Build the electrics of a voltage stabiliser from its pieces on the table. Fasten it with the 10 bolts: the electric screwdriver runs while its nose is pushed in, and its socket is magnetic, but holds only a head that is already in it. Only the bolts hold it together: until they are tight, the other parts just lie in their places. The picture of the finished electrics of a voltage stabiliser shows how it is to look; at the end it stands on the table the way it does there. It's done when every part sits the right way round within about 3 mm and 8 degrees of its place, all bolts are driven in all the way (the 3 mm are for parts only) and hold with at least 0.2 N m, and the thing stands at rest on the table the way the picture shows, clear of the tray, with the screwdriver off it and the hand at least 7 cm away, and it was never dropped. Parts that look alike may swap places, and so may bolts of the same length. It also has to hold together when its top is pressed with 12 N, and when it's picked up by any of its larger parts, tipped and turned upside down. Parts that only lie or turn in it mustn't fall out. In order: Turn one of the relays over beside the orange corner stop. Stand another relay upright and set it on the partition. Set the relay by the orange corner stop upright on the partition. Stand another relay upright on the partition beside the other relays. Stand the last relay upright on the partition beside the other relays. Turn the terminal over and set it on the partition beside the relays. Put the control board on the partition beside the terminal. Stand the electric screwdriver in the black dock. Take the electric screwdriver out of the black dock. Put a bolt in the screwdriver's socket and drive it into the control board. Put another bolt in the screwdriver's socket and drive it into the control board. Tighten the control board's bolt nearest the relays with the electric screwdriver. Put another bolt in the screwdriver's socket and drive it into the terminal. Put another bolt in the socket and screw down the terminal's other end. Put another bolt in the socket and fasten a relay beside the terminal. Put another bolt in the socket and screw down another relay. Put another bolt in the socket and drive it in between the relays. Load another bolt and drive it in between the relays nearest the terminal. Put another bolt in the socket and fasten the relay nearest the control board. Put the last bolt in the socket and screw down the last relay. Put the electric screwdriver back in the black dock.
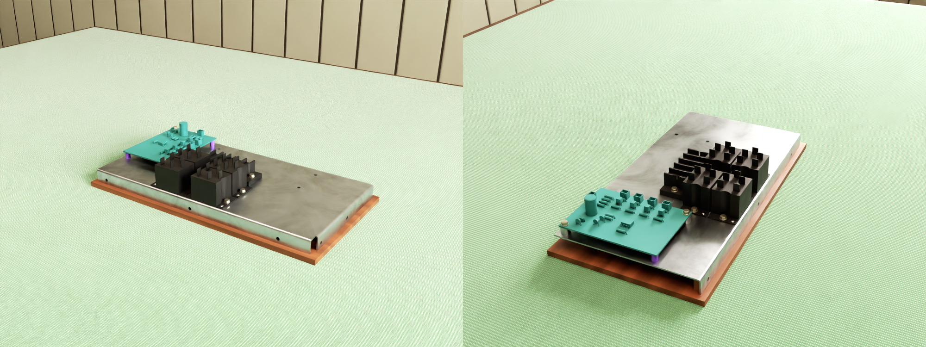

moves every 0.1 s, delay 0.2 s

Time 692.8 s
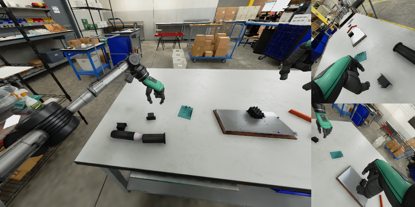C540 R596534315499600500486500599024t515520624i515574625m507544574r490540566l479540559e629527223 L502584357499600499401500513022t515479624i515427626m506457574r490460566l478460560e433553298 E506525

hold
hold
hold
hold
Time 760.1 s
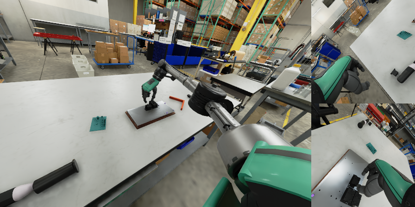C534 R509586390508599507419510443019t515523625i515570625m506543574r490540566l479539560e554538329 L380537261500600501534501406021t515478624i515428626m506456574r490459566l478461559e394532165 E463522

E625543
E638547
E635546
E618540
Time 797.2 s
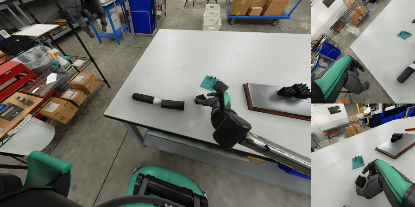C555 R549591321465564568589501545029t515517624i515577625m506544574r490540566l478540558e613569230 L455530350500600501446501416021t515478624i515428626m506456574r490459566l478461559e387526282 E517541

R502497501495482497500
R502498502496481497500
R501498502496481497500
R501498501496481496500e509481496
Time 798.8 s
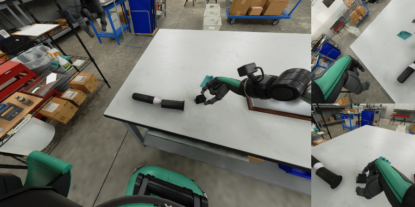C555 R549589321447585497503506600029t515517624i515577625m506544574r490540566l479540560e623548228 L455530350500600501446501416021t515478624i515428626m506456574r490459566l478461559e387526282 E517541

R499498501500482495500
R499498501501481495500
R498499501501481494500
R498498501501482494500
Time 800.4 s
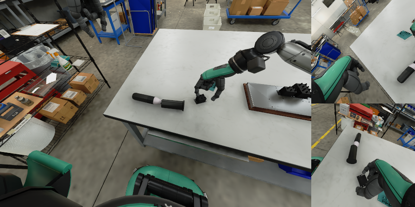C555 R549588320497597475415511552029t515517624i515577625m506544574r490540566l479540560e613546250 L455530350500600501446501416021t515478624i515428626m506456574r490459566l478461559e387526281 E517541

R498498499505482497500
R499498499505482498500
R499498499505482498500
R500499499505482499500
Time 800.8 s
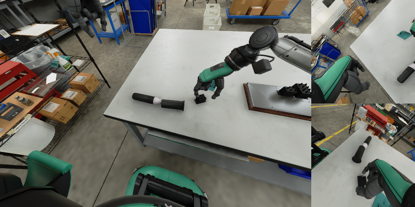C555 R549587320507598482405512527029t515517624i515577625m506544574r490540566l479540560e610546254 L455530350500600501446501416021t515478624i515428626m506456574r490459566l478461559e387526282 E517541

R499499500505481499500e496496506
R499499499505481499500
R500498500505482499500
R500499500505483500500
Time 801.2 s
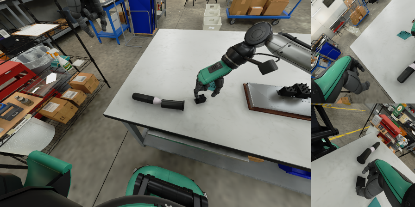C555 R549587320512599491401512505029t515517624i515577625m506544574r490540566l479540560e608546256 L455530350500600501446501416021t515478624i515428626m506456574r490459566l478461559e387526282 E517541

R498500505504488500500
R496501511
R497501511
hold
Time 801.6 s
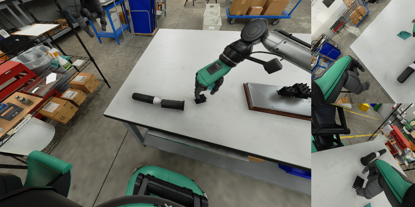C555 R549587322514599502403514480029t515517624i515577625m506544574r490540566l479540560e607545259 L455530350500600501446501416021t515478624i515428626m506456574r490459566l478461559e387526282 E517541

hold
hold
hold
hold
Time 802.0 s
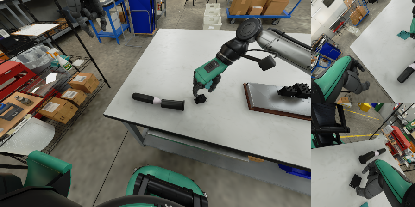C555 R548587324514599503403514479029t515517624i515577625m506544574r490540566l479540560e605545261 L455530350500600501446501416021t515478624i515428626m506456574r490459566l478461559e387526281 E517541

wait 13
R500501500t500502500i500498500
R500508500t500505500i500496500r500500499
R500515500500499500500t501511499i501490499m500500497r500500497l500500498
R500517500t501517497i501484497
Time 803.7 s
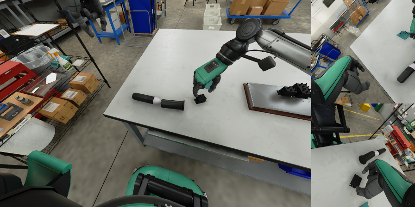C555 R548587324514599503403514479028t515517624i515576625m506544574r490540566l479540560e605545261 L455530350500600501446501416021t515478624i515428626m506456574r490459566l478461559e387526282 E517541

R500515500500499500500t500497500i499503500m500500501r500500501l500499501
R500512500m500500502l500500501
R501509500500499500500t499488502i499511502m500500502l500500501
R501505500i500504501m500500501
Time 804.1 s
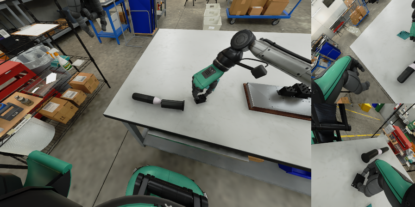C555 R548594325514599503403514478016t515525623i515569624m506544573r490540565l479539559e604548260 L455530350500600501446501416021t515478624i515428626m506456574r490459566l478461559e387526282 E517541

Rt500498500i500501500
Rt500501500i500499500
Rt500506500i500496500
Ri500495500
Rt500505500i500495500
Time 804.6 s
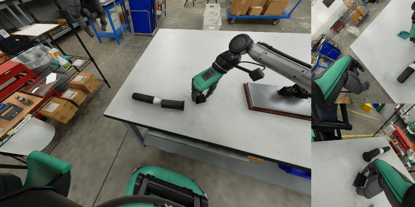C555 R548596325514599503404514477027t515518624i515576625m506544574r490540566l479539559e604549260 L455530350500600501446501416021t515478624i515428626m506456574r490459566l478461559e387526282 E517541

Rt500505500i500495500
Rt500505500i500495500
Rt500505500i500495500
Rt500501500i500499500
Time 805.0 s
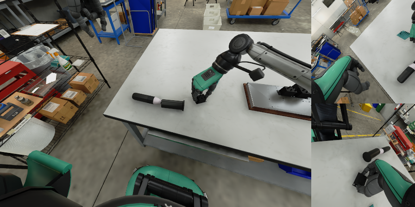C555 R548596325514599503404514477018t515524625i515570625m506544574r490540566l479539559e604549260 L455530350500600501446501416021t515478624i515428626m506456574r490459566l478461559e387526282 E517541

Rt501507498i501493498m500500499r500500499
Rt501514496i502487496m500500497r500500497l500500497
Rt501518495i502483495l501500497
Rm500500497r500500497
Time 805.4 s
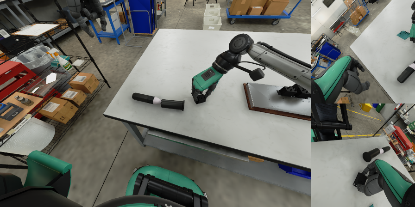C555 R548596325514599503404514477014t515527624i515568625m506544574r490540566l479539559e604549260 L455530350500600501446501416021t515478624i515428626m506456574r490459566l478461559e387526282 E517541

Rm500500497r500500497l501501498
Rt502516495i502484495m500500497l500500498
Rm500500497r500500497l500500498
Rm500500497r500500497l500500498
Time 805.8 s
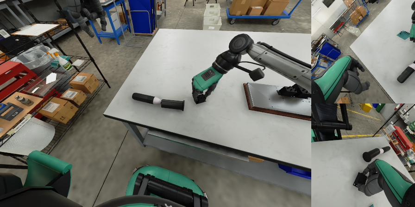C555 R548596325514599503404514477013t515528624i515567625m507544569r490540562l479540555e604549260 L455530350500600501446501416021t515478624i515428626m506456574r490459566l478461559e387526282 E517541

Rm500500497l500501498
Rm500500497r500501498l500501498
Rm500500497r500501498l500501498
Rm500501498
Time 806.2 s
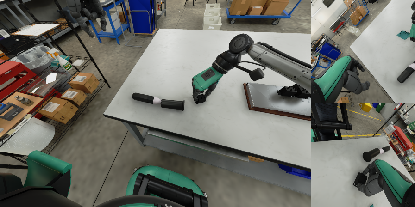C555 R548596325514599503404514477013t515528624i515567625m507544566r490540559l479540553e604549260 L455530350500600501446501416021t515478624i515428626m506456574r490459566l478461559e387526282 E517541

Rr499501499l500501499
Rm500501499
Rr500502499
hold
Rt501516496
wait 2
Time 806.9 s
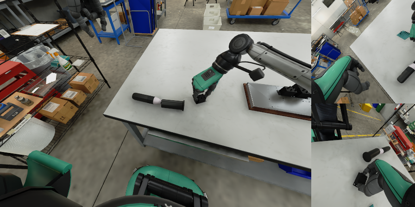C555 R548596325514599503404514477013t515528624i515567625m507545563r490543556l478542551e604549260 L455530350500600501446501416021t515478624i515428626m506456574r490459566l478461559e387526282 E517541

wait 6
Ri503483495
hold
hold
hold
